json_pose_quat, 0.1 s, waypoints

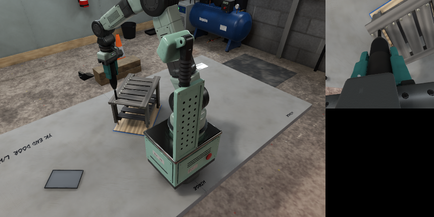R 416 81 1115, -1 0 -100, 34 -94 0, 37. Camera -491 473 1644, 63 -48 -61, -62 -79 -2
{"arm": {"position": [0.416, 0.081, 1.115], "rotation": [0.001, 0.985, 0.171, -0.003], "gripper": 0.037}}

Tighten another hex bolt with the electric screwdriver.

{"arm": {"position": [0.415, 0.081, 1.122], "rotation": [0.003, 0.985, 0.173, -0.002], "gripper": 0.027}}
